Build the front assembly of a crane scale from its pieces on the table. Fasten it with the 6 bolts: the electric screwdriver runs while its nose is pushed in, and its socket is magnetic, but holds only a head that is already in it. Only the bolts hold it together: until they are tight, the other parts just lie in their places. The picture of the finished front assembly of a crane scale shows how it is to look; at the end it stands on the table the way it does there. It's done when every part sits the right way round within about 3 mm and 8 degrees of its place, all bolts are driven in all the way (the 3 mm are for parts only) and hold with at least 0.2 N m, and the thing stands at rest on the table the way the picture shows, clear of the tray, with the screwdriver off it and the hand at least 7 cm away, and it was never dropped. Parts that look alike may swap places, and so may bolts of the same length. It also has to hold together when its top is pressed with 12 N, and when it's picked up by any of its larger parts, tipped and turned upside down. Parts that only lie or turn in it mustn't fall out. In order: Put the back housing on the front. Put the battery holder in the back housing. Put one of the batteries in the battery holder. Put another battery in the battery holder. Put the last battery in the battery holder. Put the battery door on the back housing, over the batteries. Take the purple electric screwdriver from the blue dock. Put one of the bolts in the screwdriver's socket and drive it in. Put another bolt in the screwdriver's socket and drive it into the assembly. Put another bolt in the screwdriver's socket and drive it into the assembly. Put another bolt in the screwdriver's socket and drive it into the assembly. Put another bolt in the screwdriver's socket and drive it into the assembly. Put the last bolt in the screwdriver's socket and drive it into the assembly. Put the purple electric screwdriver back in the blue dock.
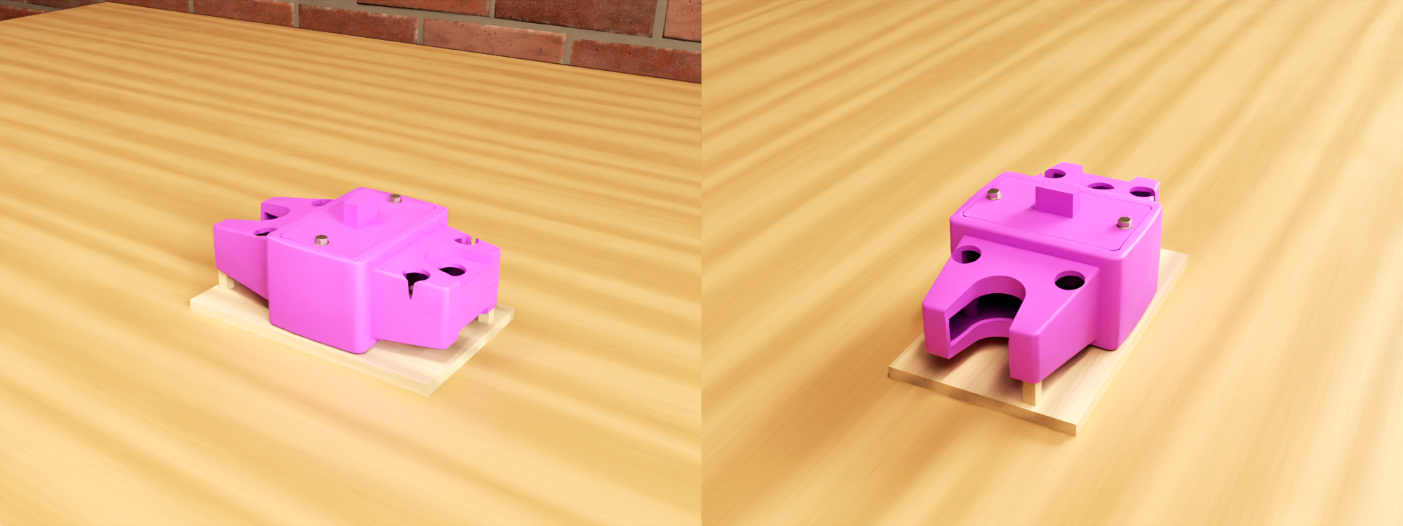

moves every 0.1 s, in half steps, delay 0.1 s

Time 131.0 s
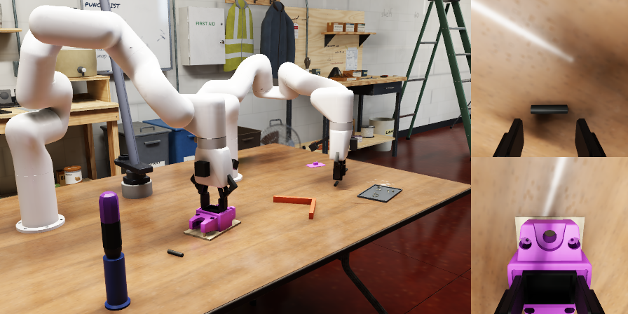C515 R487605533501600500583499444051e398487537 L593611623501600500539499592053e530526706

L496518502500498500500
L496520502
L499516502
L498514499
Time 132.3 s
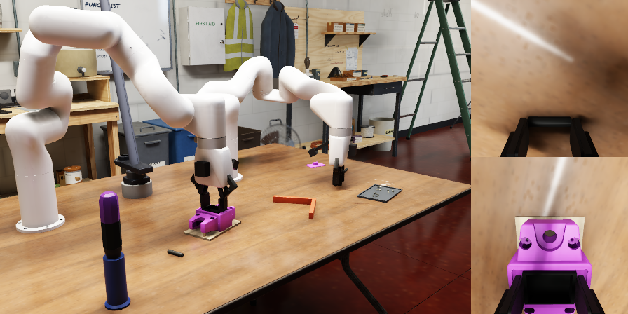C515 R487605533501600500583499444051e398487537 L592616623501600500538499592042e531529707

hold
L500500500500500500490
hold
hold
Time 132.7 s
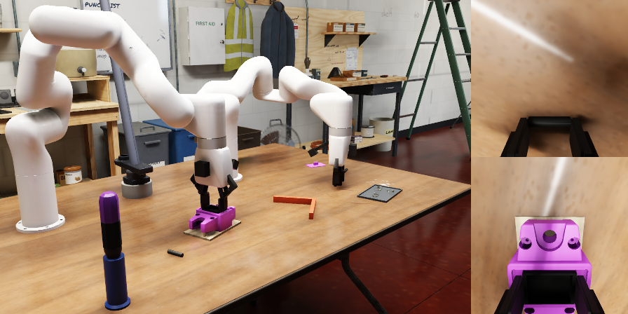C515 R487605533501600500583499444051e398487537 L592616623501600500538499592042e531529707

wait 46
R500500500500500500514
R500500500500500500505
hold
hold
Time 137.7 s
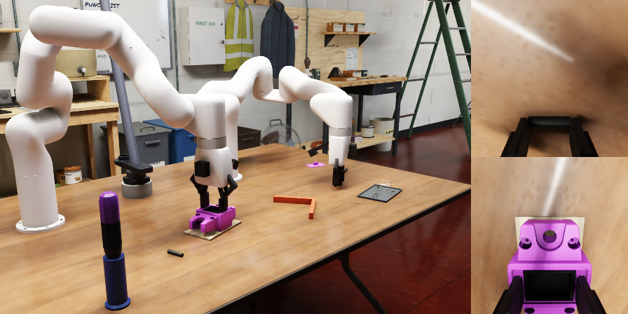C515 R487605533501600500583499444057e398487537 L592616623501600500538499592042e531529707

R498492499 L498494499
R498470499500498500500 L494472498500496500500
R491446489500492500500 L481450494500492500500
R466436469500480500500 L452438488500486500500
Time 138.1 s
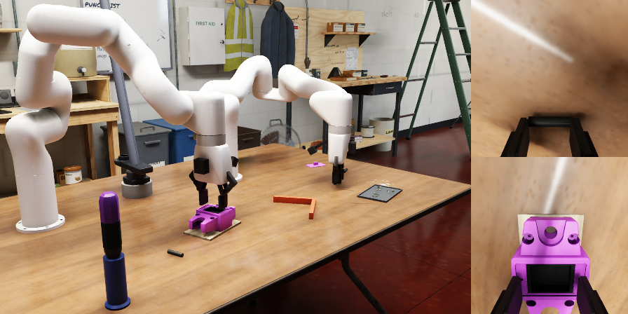C515 R487601533501600500583499444056e397486537 L592612623501600500536499593042e531528707

R437444444502470501500 L420446480502482501500e460476510
R421462435502462501500 L403458472502480501500
R415474430499456502500 L392470466499476502500
R413488426499454502500 L391482468499474502500e465488510
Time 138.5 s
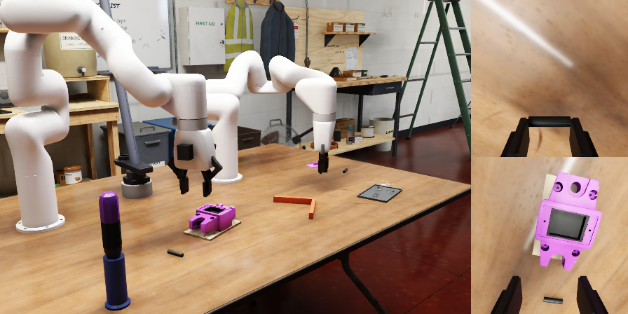C515 R474590522501600500594499465056e383481539 L575602618501600501524499597042e523523709

R413490423500456503500 L391488471500472500500
R413488423502456501500 L391488471502472501500
R412488428502458501500 L392488469500470503500e482494503
R412490431499462502500 L396490464499470502500
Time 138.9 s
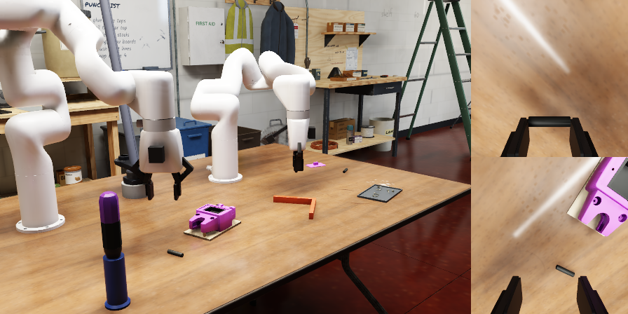C515 R456588507501600500600499497056e370479543 L553599612501600501504499600042e516519710

R423490440499468502500 L397492457499468502500
R444494455499478502500 L405494448500468500500e533472470
R460496466500488500500 L407494439499468502500
R480500486 L414490432499468502500
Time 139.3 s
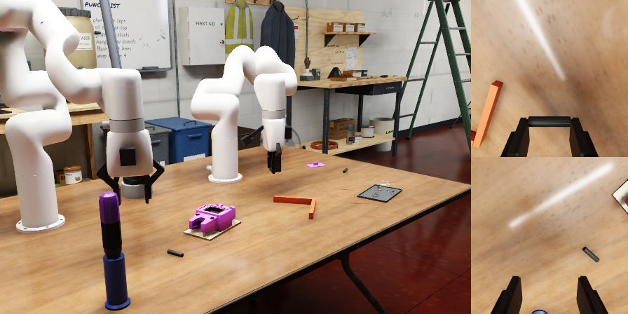C515 R442586495500600500599500517056e360479546 L532597603502600500481500598042e517516708

L419486423499466502500
R503498500499498502500 L424486417499466502500e547428395
L428488412499468502500
R500500500 L433490406499468502500
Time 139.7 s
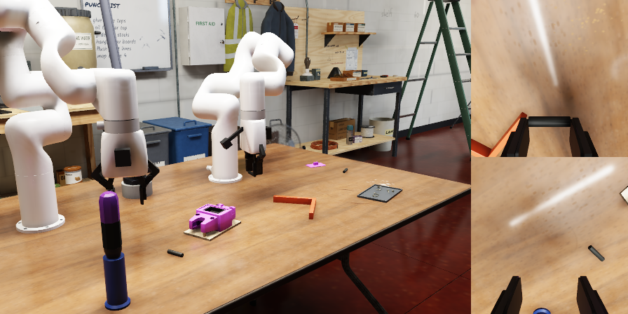C515 R440586494500600500598500518056e359480546 L515595588501600501458500591042e527503690

L439490399497468500500
L447488392496470502500e470440372
L453488392496472502500
L457488390497472500500
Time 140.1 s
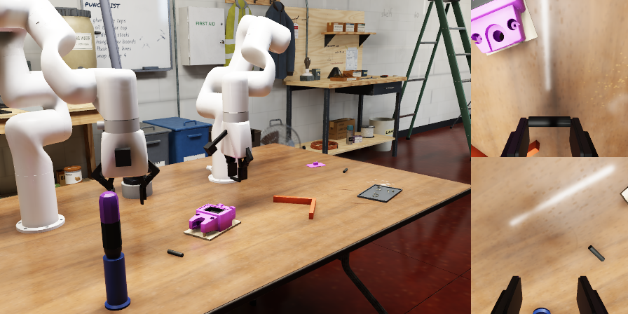C515 R440586494500600500598500519056e359480546 L503593568501600501439500579042e524488664

L455490389497472500500
L457496393499474502500
L459500397497478500500
L461510404496482499500e315516419
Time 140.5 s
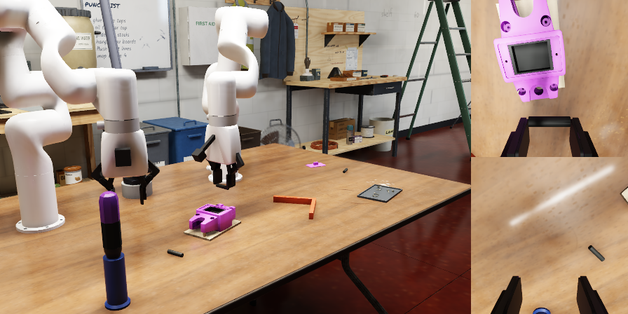C515 R440586494500600500598500519056e359480546 L493593547500600502425498566042e504480640

L466524416494484500500
L477542444497488500500
L494542474
L501528490
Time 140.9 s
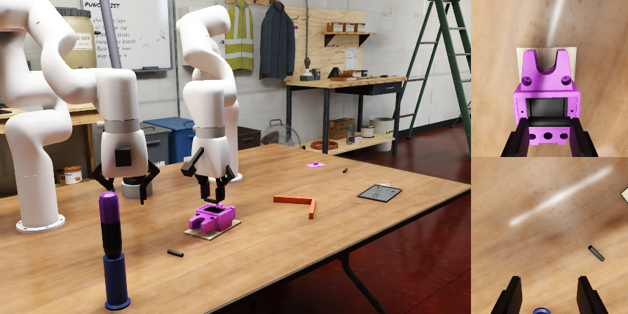C515 R440586494500600500598500519056e359480546 L487599533501600502418500557042e474486625

hold
hold
hold
hold
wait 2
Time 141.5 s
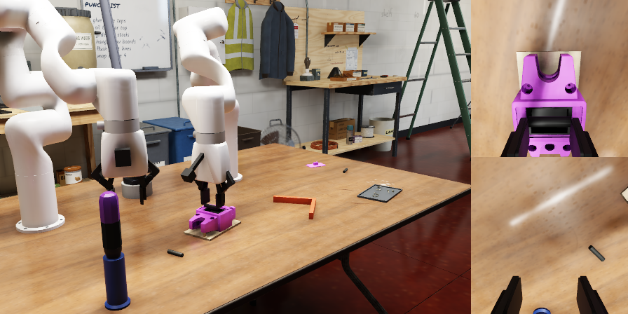C515 R440586494500600500598500518056e359480546 L487601533501600500418500558042e472487623

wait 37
L500502500502498504500
L498508499505496507500
L500512500506498508500
L497512500
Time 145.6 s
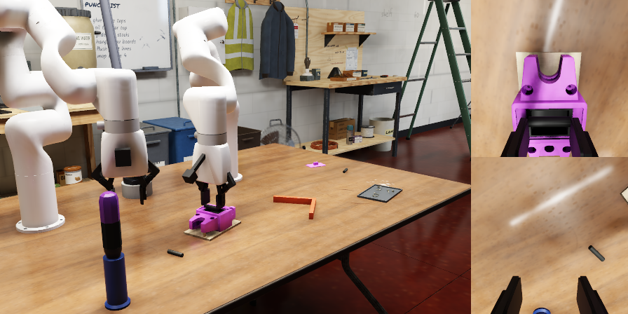C515 R440586494500600500598500518056e359480546 L487602532498600502417497556042e472488621

L503506500
L501504498
L506502500497498497500
L503504500494498492500
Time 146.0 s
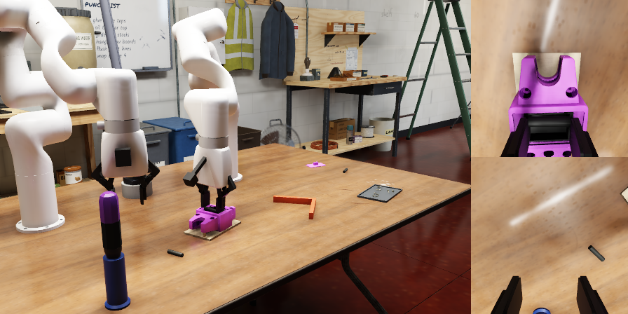C515 R440586494500600500598500519056e359480546 L487603532496600503418495557042e471488619

L500506500494500492500
L499510502
hold
L500504500
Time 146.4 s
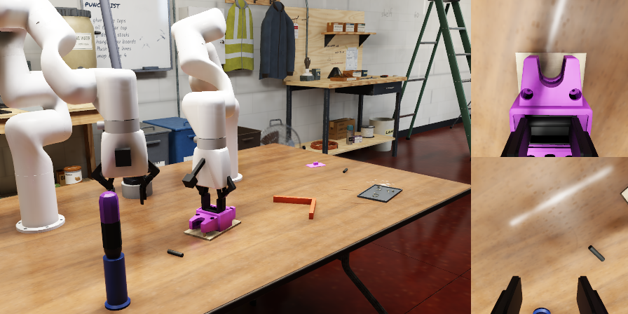C515 R440586494500600500598500519056e359480546 L487605532500600500417500556042e470488620

hold
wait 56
L500502500500500500514
L500502500500500500506
hold
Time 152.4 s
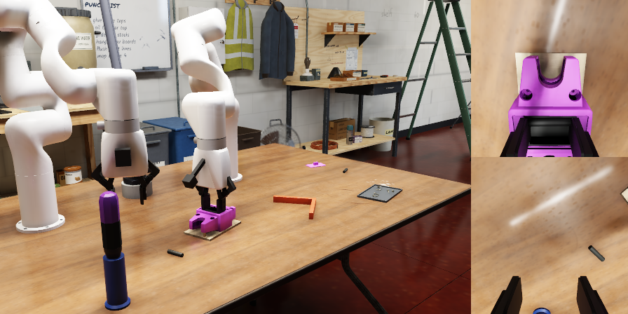C515 R440586494500600500598500519056e359480546 L487605532500600500417500556046e470488620

hold
hold
L498500499500500500497
L500500500
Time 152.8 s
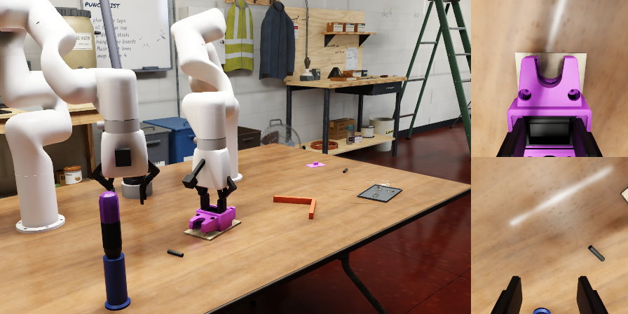C515 R440586494500600500598500519056e359480546 L487605532500600500417500556048e470488620

hold
R500494500 L500492500500498500500
R501474498500504500500 L500470503500494500500e506490518
R510464498500510500500 L509446511500484500500
